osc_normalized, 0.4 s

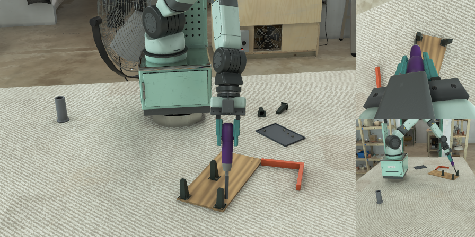R 548 133 169, 43 -7 -90, -14 -99 1, 35. Camera 1819 -7 840, -91 0 -42, 3 100 -4

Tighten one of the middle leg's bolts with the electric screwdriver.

[0.000, 0.000, 0.000, 0.000, 0.000, 0.000, 0.47]
